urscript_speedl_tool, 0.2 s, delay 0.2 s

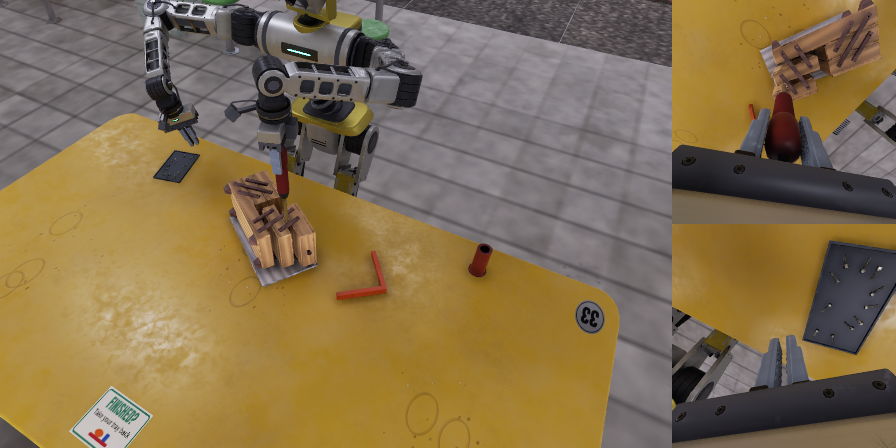R -463 915 1225, 26 96 6, -96 27 -13, 8. L -124 654 800, 0 100 0, 14 0 99, 34. Base. Camera 1008, 0 73 68, 100 0 0

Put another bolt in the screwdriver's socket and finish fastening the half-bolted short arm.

speedl(in_tool([-0.043, 0.054, 0.042, -0.44, 0.11, 0.63]), a=5) # right
rq_move(235) # right
speedl(in_tool([0.000, 0.000, 0.000, 0.00, 0.00, 0.00]), a=5) # left
rq_move(254) # left
set_base([0.000, 0.000, 0.00])
